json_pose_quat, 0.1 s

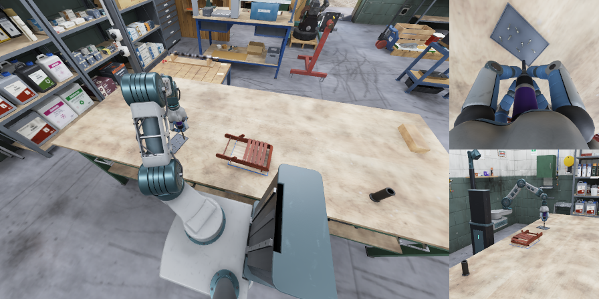R 379 -455 122, 2 -1 -100, -32 -95 0, 21, tips 0 -20 156, 20 0 156, 0 20 156, -20 0 155. Base. Head -75 54. Camera -41 92 779, 15 -57 -81, -97 -26 0
{"arm": {"position": [0.379, -0.455, 0.122], "rotation": [0.001, 0.987, -0.162, 0.013], "gripper": 0.021, "thumb": [0.000, -0.020, 0.156], "index": [0.020, 0.000, 0.156], "middle": [0.000, 0.020, 0.156], "ring": [-0.020, 0.000, 0.155]}, "base": [0.000, 0.000, 0.000], "head": [-1.310, 0.942]}

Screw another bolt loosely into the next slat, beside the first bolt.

{"arm": {"position": [0.379, -0.455, 0.123], "rotation": [0.001, 0.987, -0.162, 0.012], "gripper": 0.007, "thumb": [0.001, 0.003, 0.143], "index": [-0.020, -0.006, 0.127], "middle": [0.005, -0.015, 0.132], "ring": [0.016, -0.005, 0.128]}}
